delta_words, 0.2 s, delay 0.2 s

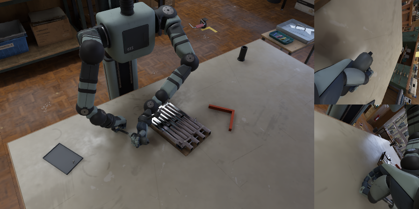R -173 941 751, 4 100 -4, 67 0 74, 0, tips 15 34 90, 16 44 91, 6 37 53, -8 36 47. L -102 874 621, -63 -20 -75, -20 -89 40, 0, tips 31 -55 85, 16 -28 62, 5 -27 61, -7 -24 56. Base. Camera 939, 1 71 70, 100 -1 0

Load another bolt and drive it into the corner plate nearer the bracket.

R right 0 tipaway 0 open 1t501504498i501495497m500500500r500500500 L left 8 down 1 away 8 tipaway 0t498494497i502492482m500490487r499488489 B500500500
